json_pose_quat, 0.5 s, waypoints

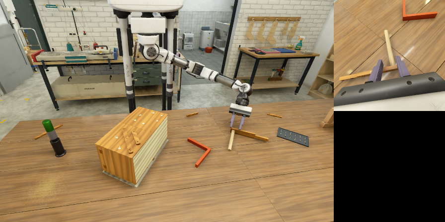R 657 437 814, 58 -40 -71, -57 -82 1, 36. Base. Camera 1326 -65 1380, -83 14 -54, 16 99 2
{"arm": {"position": [0.657, 0.437, 0.814], "rotation": [0.116, 0.882, -0.273, 0.365], "gripper": 0.036}, "base": [0.000, 0.000, 0.000]}

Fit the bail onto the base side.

{"arm": {"position": [0.675, 0.420, 0.783], "rotation": [0.111, 0.883, -0.268, 0.369], "gripper": 0.025}}
